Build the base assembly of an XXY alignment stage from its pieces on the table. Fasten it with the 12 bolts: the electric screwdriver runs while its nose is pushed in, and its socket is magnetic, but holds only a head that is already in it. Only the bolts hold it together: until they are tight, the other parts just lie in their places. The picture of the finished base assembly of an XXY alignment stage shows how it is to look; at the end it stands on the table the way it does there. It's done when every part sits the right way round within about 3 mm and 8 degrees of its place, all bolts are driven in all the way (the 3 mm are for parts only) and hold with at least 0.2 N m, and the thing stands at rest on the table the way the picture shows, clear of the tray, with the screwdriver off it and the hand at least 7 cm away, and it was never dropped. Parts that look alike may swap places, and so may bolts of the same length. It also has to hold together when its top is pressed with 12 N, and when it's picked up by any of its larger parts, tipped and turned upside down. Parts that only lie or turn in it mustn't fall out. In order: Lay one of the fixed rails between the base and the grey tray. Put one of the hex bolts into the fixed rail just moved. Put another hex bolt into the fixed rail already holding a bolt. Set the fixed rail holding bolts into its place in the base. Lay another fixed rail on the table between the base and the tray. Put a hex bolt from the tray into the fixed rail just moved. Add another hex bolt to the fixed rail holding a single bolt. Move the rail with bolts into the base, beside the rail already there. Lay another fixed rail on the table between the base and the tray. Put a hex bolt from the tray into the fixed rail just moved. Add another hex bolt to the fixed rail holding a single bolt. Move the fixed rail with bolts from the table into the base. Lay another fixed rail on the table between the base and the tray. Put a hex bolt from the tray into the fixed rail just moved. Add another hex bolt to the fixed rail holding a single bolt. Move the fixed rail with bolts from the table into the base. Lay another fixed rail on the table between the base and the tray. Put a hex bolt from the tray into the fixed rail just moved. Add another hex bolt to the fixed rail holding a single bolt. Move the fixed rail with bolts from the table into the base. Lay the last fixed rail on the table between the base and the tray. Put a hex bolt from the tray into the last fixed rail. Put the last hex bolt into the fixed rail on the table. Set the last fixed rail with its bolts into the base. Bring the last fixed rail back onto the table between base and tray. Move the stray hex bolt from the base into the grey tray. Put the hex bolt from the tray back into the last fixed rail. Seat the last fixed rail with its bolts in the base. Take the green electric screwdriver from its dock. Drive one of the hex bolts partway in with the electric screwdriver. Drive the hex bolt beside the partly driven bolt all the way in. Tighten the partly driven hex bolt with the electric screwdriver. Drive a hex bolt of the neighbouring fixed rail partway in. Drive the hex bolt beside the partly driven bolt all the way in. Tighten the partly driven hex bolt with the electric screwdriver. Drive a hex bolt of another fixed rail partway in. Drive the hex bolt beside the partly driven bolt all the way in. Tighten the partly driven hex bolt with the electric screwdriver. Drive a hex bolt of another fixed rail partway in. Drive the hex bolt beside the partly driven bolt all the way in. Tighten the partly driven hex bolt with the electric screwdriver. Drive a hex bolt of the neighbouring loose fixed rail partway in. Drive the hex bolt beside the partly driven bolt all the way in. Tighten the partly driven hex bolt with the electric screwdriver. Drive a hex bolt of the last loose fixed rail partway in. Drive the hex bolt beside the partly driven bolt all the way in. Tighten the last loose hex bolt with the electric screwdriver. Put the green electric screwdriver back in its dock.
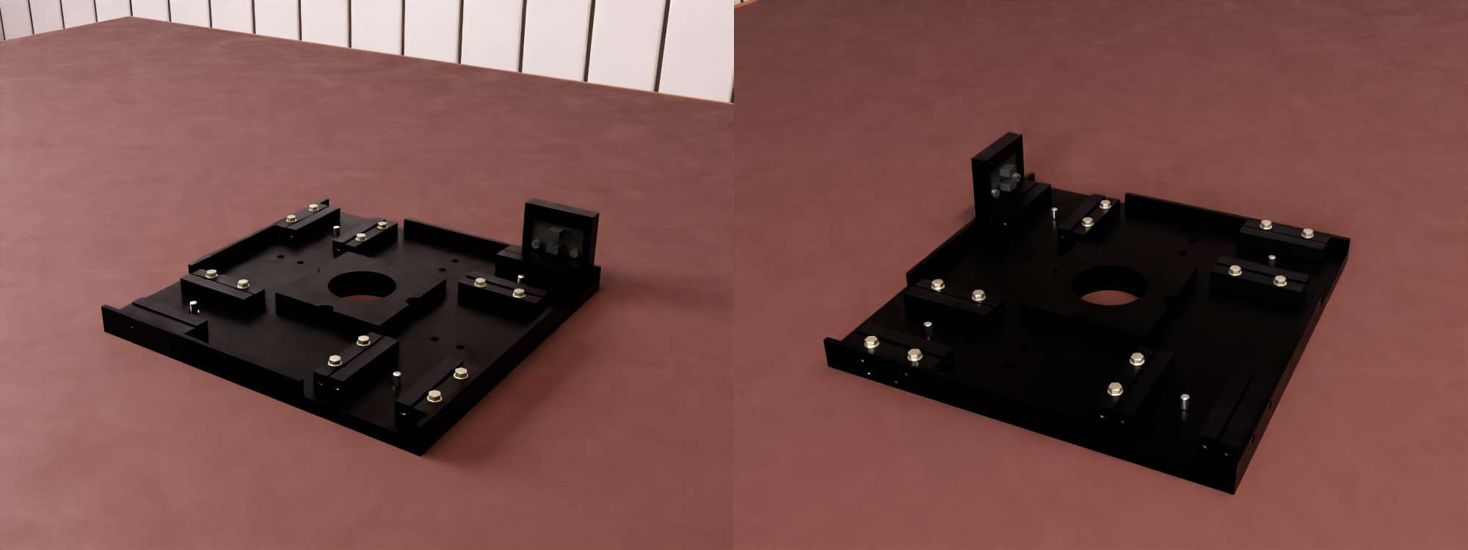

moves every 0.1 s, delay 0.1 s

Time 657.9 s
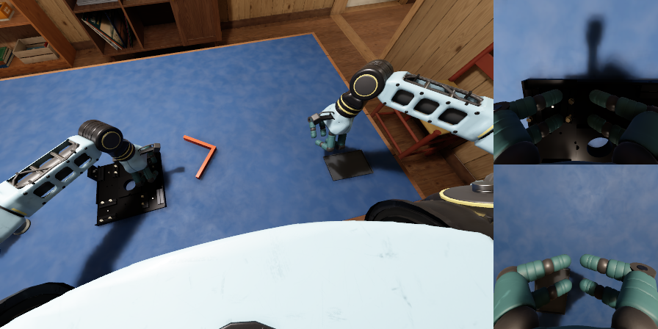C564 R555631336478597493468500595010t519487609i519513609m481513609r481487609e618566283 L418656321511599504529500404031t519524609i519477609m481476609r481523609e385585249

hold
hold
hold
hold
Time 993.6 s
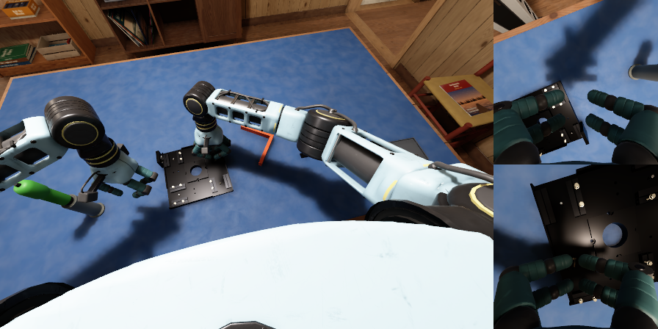C564 R470644330501597477400500497006t519489609i519511609m481511609r481489609e541584310 L427616290497598480401500512026t519521609i519479609m481479609r481521609e376561247

R502503492500501501500
R502503493
R502504493500502500500
R502504493
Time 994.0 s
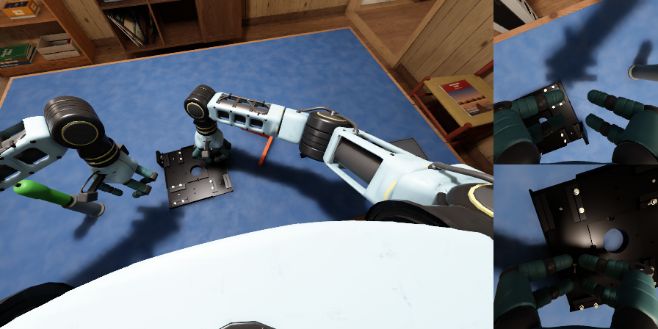C564 R470645328500597477400500498006t519489609i519511609m481511609r481489609e542585309 L427616290497598480401500512026t519521609i519479609m481479609r481521609e376561247

R502505494
R501506496
R501507497
R501507498
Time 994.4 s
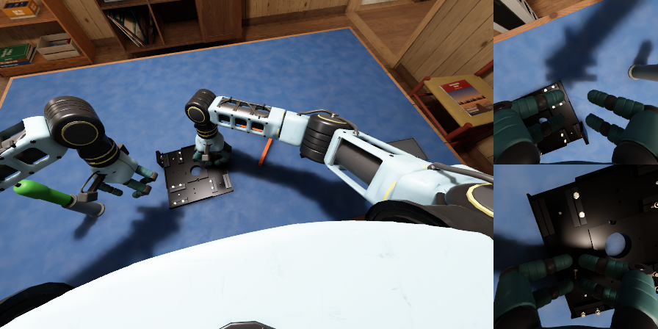C564 R470647326500597477400500499006t519489609i519511609m481511609r481489609e542586309 L427616290497598480401500512026t519521609i519479609m481479609r481521609e376561247

R501507498
R501508498
R501508498
R502507499
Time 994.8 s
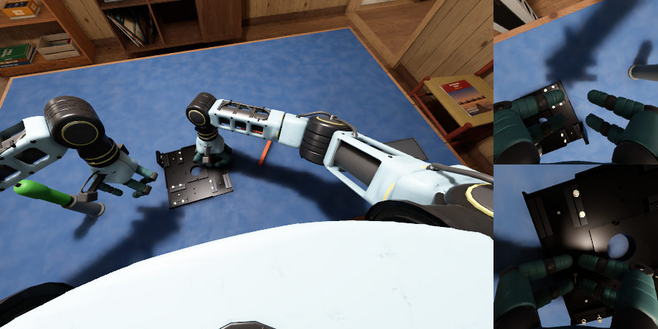C564 R470650326500597477400500499006t519489609i519511609m481511609r481489609e542587308 L427616290497598480401500512026t519521609i519479609m481479609r481521609e376561247

R502506499
R502505500
R501504500
hold
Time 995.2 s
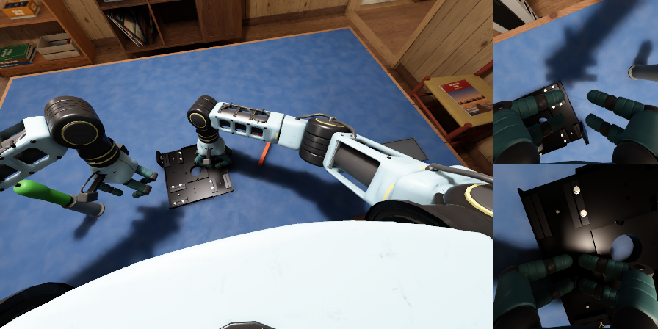C564 R470652326500597477400500499006t519489609i519511609m481511609r481489609e542587307 L427616290497598480401500512026t519521609i519479609m481479609r481521609e376561247

hold
hold
Rr500499501
R502501499t500505500i500495500m500496501r500504501
hold
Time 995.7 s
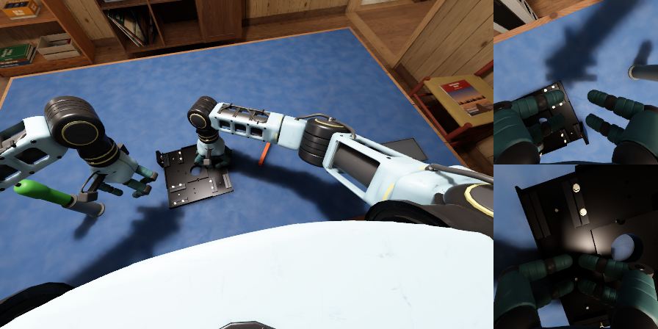C564 R470652326500597477400500499005t519490609i519510609m481510608r481490608e542587307 L427616290497598480401500512026t519521609i519479609m481479609r481521609e376561247

Rt500505500i500495500m500496501r500504501
R501501499t500501500i500499500m500500501r500500501
Rt500502499i500497498m500497499r500502499
Rt500503498i500496497m500496498r500504498
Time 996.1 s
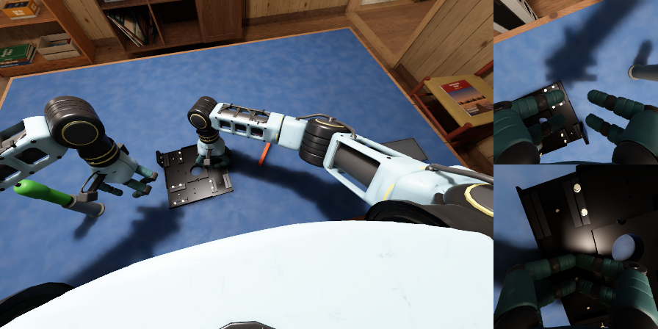C564 R470652326500597477400500499000t519494609i519506609m481506608r481493608e542587307 L427616290497598480401500512026t519521609i519479609m481479609r481521609e376561247

Ri500495497m500495498r500505498
Ri500497498m500497498r500503499
hold
Rt500502499
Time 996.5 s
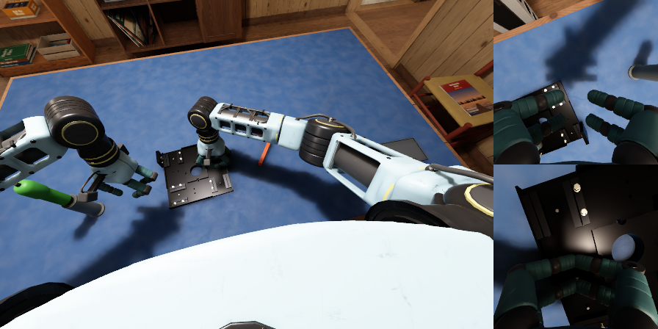C564 R470652326500597477400500499000t519495608i519505608m481505607r481495607e542587307 L427616290497598480401500512026t519521609i519479609m481479609r481521609e376561247

Ri500497499
hold
Rt500502498i500496498m500497499r500503499
Ri500498498m500498499r500502499
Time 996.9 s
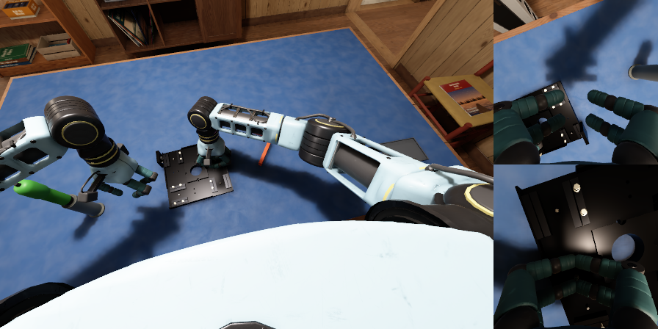C564 R470652326500597477400500499000t519495609i519504608m481505607r481495607e542587307 L427616290497598480401500512026t519521609i519479609m481479609r481521609e376561247

Rt500499499i500501499m500501500r500499500
Rt500495501i500505501m500505502r500495502
Rt500494501i500506501m500506502r500494502
Ri500505501m500506502r500494502
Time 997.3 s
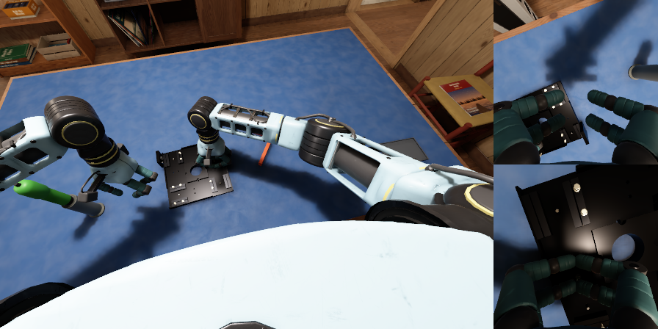C564 R470652326500597477400500499000t519492609i519507608m481507607r481493607e542587307 L427616290497598480401500512026t519521609i519479609m481479609r481521609e376561247

Rm500505502r500495502
R501501499m500504502r500495502
R501502499m500504502r500496502
R501503499m500503503r500497503
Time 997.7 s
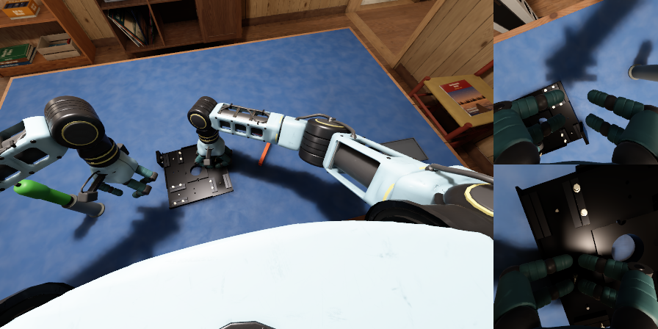C564 R470652326500597477400500499006t519489609i519511609m481511608r481489608e542587307 L427616290497598480401500512026t519521609i519479609m481479609r481521609e376561247

Rm500503503r500497503
Rt500505500i500495500m500498502r500502502
Rm500496501r500504501
Rt500505500i500495500
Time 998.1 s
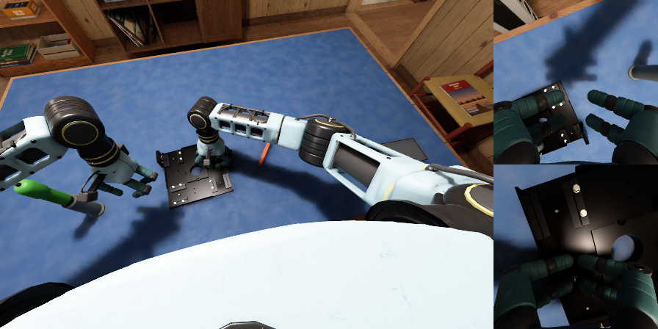C564 R470652326500597478400500499000t519492609i519508609m481510608r481490608e542587308 L427616291497598480401500512026t519521609i519479609m481479609r481521609e376561247

Rt500504500i500496500m500496501r500502501
R501503499m500496501r500498501
Rt500501499i500498498m500499500r500501500
Rt500502498i500495497m500498499r500504499
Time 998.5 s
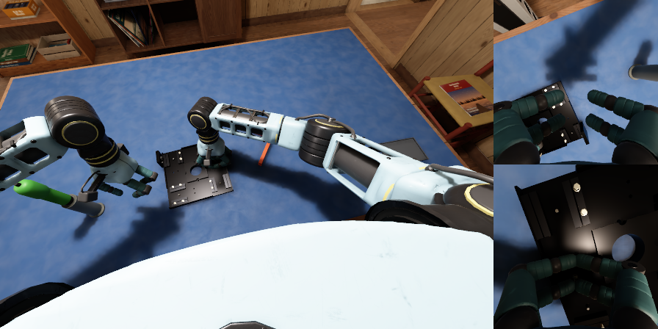C564 R470653326500598478400500499000t519495609i519506610m481505607r481491607e542587308 L427616291497598480401500512026t519521609i519479609m481479609r481521609e376561247

Rt500503498i500495496
hold
R501502500499500500500m500499500
hold
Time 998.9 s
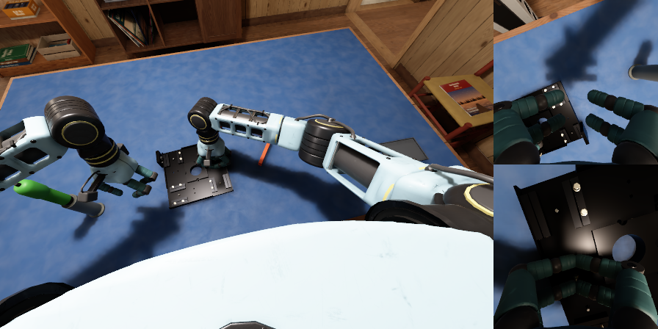C564 R470653326500597477400500499000t519496609i519505609m481504606r481495606e541588307 L427616291497598480401500512026t519521609i519479609m481479609r481521609e376561247

Rr500501501
hold
hold
R501501499i500496498
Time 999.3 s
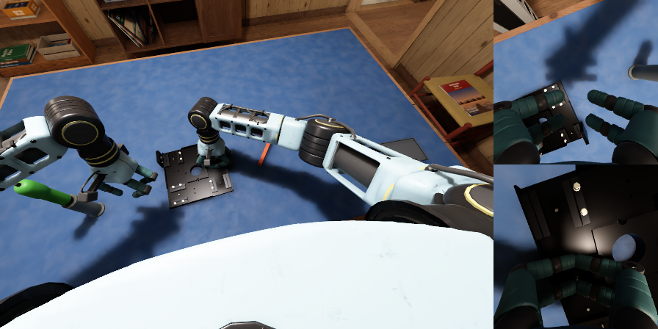C564 R470653326500597477400500499000t519496609i519504608m481505606r481495606e542587307 L427616290497598480401500512026t519521609i519479609m481479609r481521609e376561247

R501500499
R501498499
R501495499m500498500
R501491499
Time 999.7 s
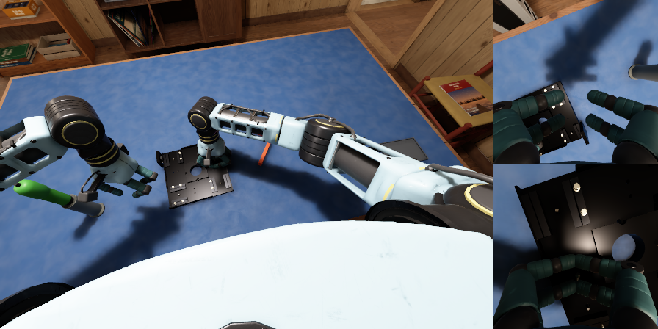C564 R470652326500597477400500499000t519496609i519504609m481505607r481495607e542587307 L427616290497598480401500512026t519521609i519479609m481479609r481521609e376561247

R501486500t500503497i500495497m500497499r500502499
R502483500t500503498i500496497m500498499r500502499
R502482499
R501484499
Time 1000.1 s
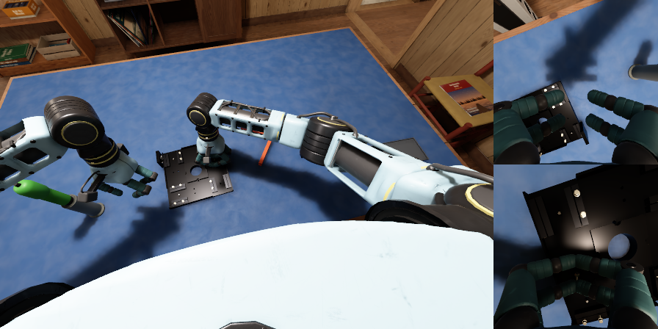C564 R470649326500597477400500499000t519496609i519504609m481504608r481495607e543587308 L427616290497598480401500512026t519521609i519479609m481479609r481521609e376561247

R500488499
R500492500
hold
hold
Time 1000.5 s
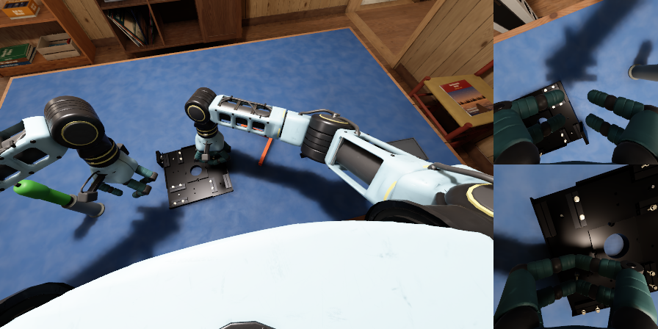C564 R470645326500597477400500499000t519496609i519504609m481504608r481495607e543586309 L427616290497598480401500512026t519521609i519479609m481479609r481521609e376561247

R501499499
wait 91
B500497500
B500487500
B501473500
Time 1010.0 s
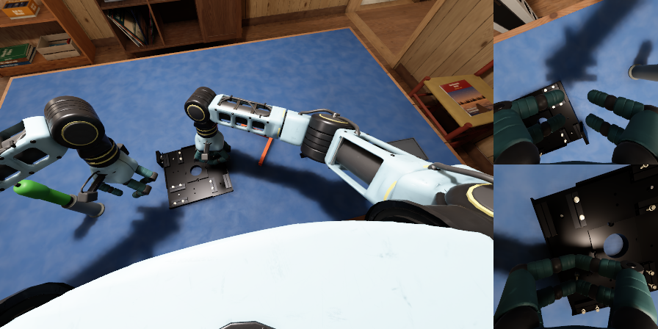C564 R471645326500597477400500499000t519496609i519504609m481504608r481495607e545586309 L428616290497598480401500512026t519521609i519479609m481479609r481521609e378561247

B501459500
B501448500
B501441500
B501438499
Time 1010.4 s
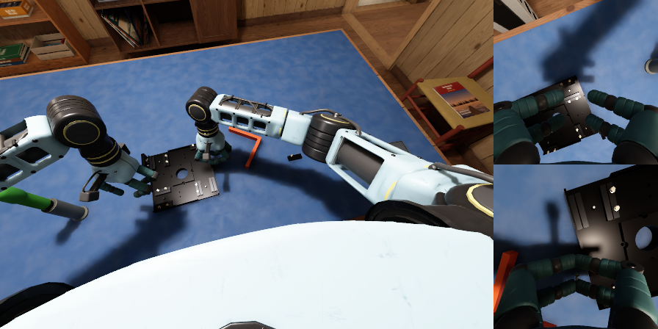C564 R480645327500597477400500498000t519496609i519504609m481504608r481495607e556586312 L437617291497598480401500511026t519521609i519479609m481479609r481521609e390562247

B501439499
B501443500
B501451500
B500463500
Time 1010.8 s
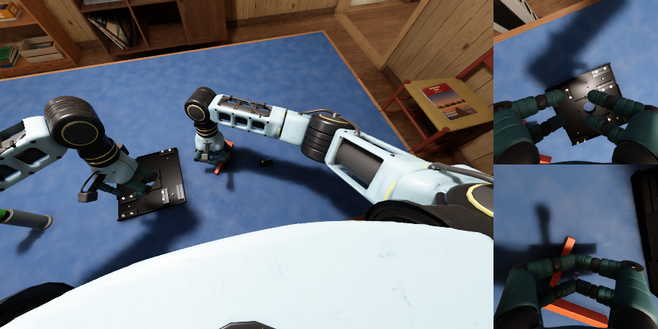C564 R473642324500597477400500499000t519496609i519504609m481504608r481495607e546583307 L430613288497598480401499512026t519521609i519479609m481479609r481521609e379559244

B500477500
B500490500
hold
hold
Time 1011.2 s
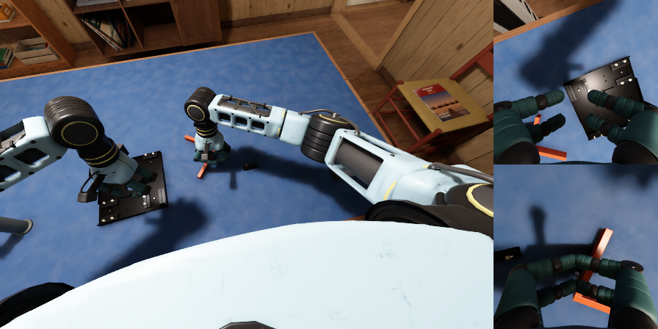C564 R470650326500597477400500499000t519496609i519504609m481504608r481495607e542591310 L427621291497598480401499512026t519521609i519479609m481479609r481521609e376566246

hold
hold
hold
hold
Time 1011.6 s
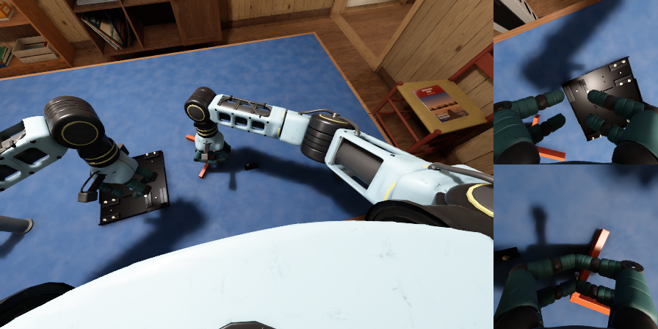C564 R468644324500597477400500500000t519496609i519504609m481504608r481495607e541585307 L425616289497598480401500513026t519521609i519479609m481479609r481521609e374561245

hold
hold
hold
hold
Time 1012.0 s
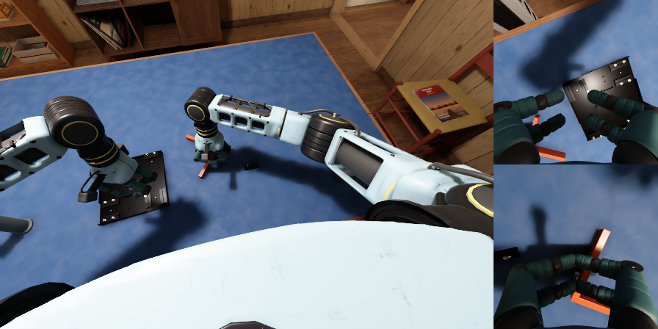C564 R468644324500597477400500500000t519496609i519504609m481504608r481495607e540585307 L424616289497598480401500513026t519521609i519479609m481479609r481521609e373561245

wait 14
R502498499
R504497499
R508495499
R513492499
R518490499500499500500
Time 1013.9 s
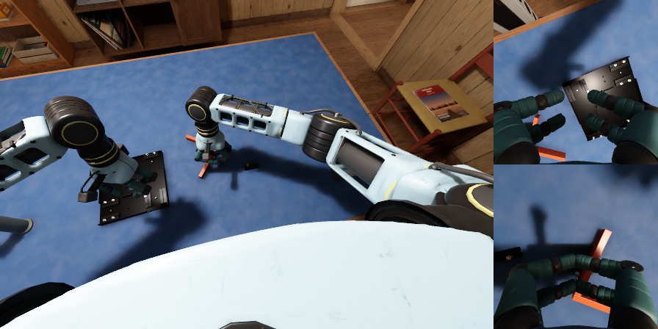C564 R469643324500597477400500500000t519496609i519504609m481504608r481495607e542585307 L424616289497598480401500513026t519521609i519479609m481479609r481521609e373561245

R522488499
R525488499
R527488499500499500500
R529490498
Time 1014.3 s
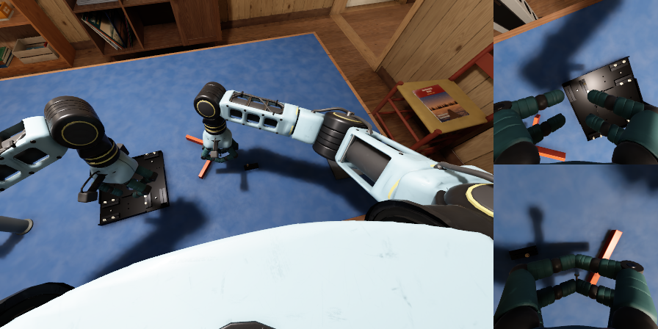C564 R476640324500597477400500499000t519496609i519504609m481504608r481495607e549585308 L424616289497598480401500513026t519521609i519479609m481479609r481521609e373561245

R530492498499498500500
R530494497i500496498
R529496497
R529498497500498499500
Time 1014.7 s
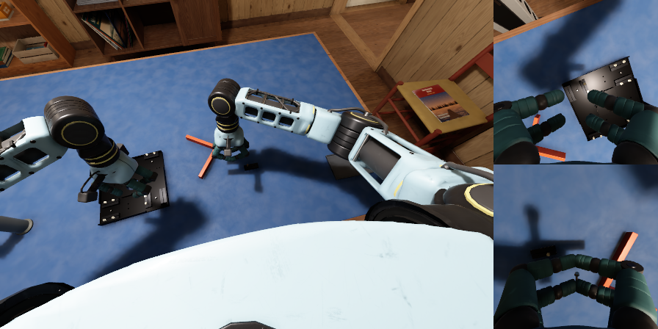C564 R485637323500597477400499497000t519496609i519504609m481504608r481495607e558585308 L424616289497598480401500513026t519521609i519479609m481479609r481521609e373561245

R529499498
R529499498
R528499499500499500500
R528499499
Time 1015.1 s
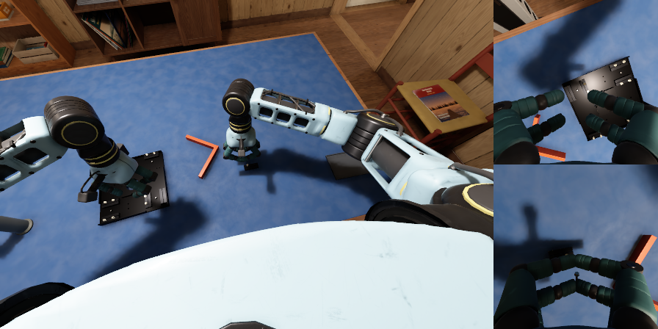C564 R492637323501597477400500496000t519496609i519504609m481504608r481495607e564585307 L424616289497598480401500513026t519521609i519479609m481479609r481521609e373561245

R527500499499499500500
R527500499
R526500499500499500500
R526500499500499500500
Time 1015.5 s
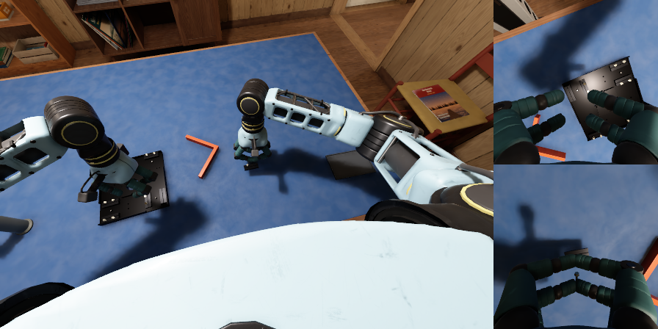C564 R500637323501597477400499495000t519496609i519504609m481504608r481495607e572585305 L424616289497598480401500513026t519521609i519479609m481479609r481521609e373561245

R525501499500498500500
R525501499
R524500499
R524499499500499499500
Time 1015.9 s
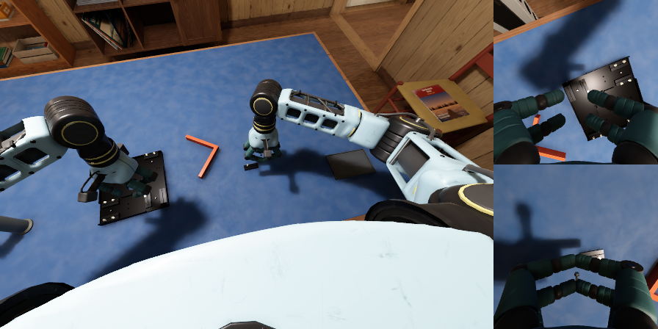C564 R509638322501597477400499493000t519496609i519504609m481504608r481495607e580584302 L424616289497598480401500513026t519521609i519479609m481479609r481521609e373561245

R524499499
R524499499500499500500
R523500499500499500500
R523500499500499500500
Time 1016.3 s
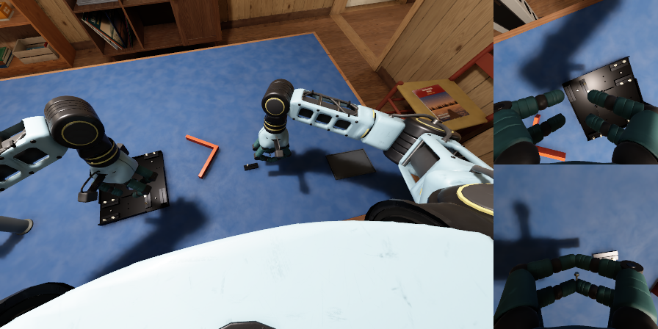C564 R516637322501597477400499493000t519496609i519504609m481504608r481495607e586582300 L424616289497598480401500513026t519521609i519479609m481479609r481521609e373561245

R522500498
R521500498
R520500499499499500500i500496497
R521500499t500503497i500495496m500497498r500503498
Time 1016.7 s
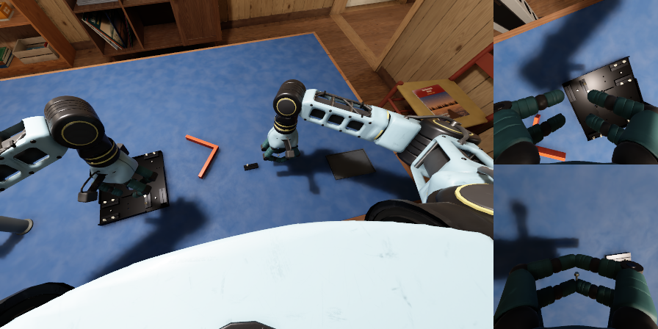C564 R523638322501597477400499492000t519496609i519504609m481504608r481495607e591580297 L424616289497598480401500513026t519521609i519479609m481479609r481521609e373561245

R521499499500499500500t500504497
R521499499
R521499499500499499500t500503498i500496497m500498499r500502499
R520499499500499499500i500496498
